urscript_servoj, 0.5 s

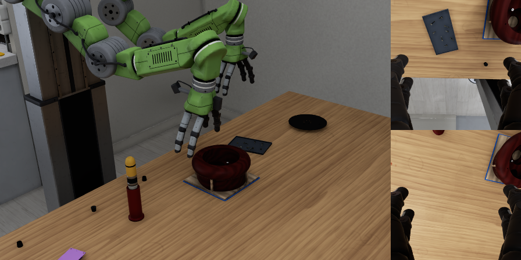R joints -14 64 -28 71 71 -157 -21, 601 -49 288, -17 0 -99, -24 97 5, 126, tips 18 -74 147, 18 74 147, -18 74 147, -18 -74 147. L joints 31 -25 59 84 72 -161 130, 375 375 257, 0 0 -100, 0 -100 0, 126, tips 18 74 147, 18 -74 147, -18 -74 147, -18 74 147. Torso joints 847. Base. Camera 1436 -899 883, -64 64 -43, 72 69 -4
servoj([-0.2527, 1.1115, -0.4856, 1.2374, 1.2437, -2.7367, -0.3608]) # right
rq_move(0) # right
set_thumb([0.018, -0.074, 0.147]) # right
set_index([0.018, 0.074, 0.147]) # right
set_middle([-0.018, 0.074, 0.147]) # right
set_ring([-0.018, -0.074, 0.147]) # right
servoj([0.5454, -0.4321, 1.0227, 1.4590, 1.2487, -2.8115, 2.2729]) # left
rq_move(0) # left
set_thumb([0.018, 0.074, 0.147]) # left
set_index([0.018, -0.074, 0.147]) # left
set_middle([-0.018, -0.074, 0.147]) # left
set_ring([-0.018, 0.074, 0.147]) # left
set_torso([0.847])
set_base([0.000, 0.000, 0.0000])

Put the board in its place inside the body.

servoj([-0.2422, 1.1258, -0.4886, 1.2046, 1.3130, -2.8901, -0.2998]) # right
